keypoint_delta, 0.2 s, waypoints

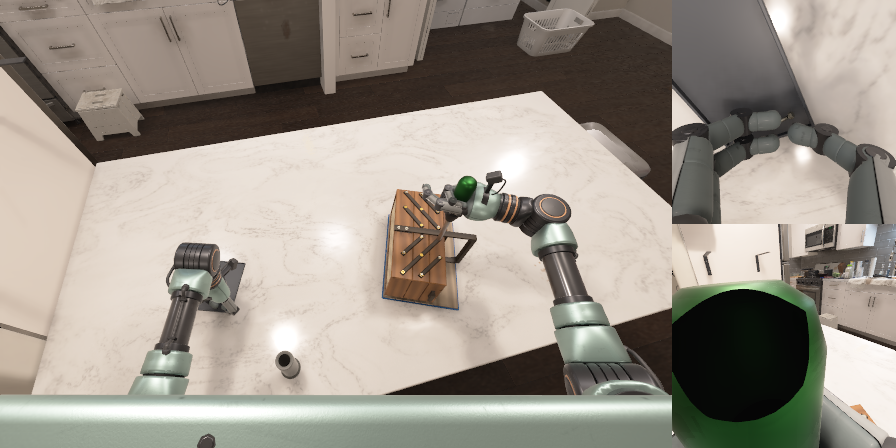R 193 486 418, -94 4 34, 34 1 94, 0, tips 0 6 136, 12 -30 59, -12 -31 60. L -304 773 258, -9 99 -8, 84 3 -54, 6, tips 0 12 130, 12 -11 130, -12 -11 130. Base. Head 0 56. Camera 786, 0 83 56, 100 0 0

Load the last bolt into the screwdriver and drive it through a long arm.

R501507500500495499500495499t500507497i496542462m504542461 L501506501500500500500500500t500500500i500501499m500500500 B500500500 E500500
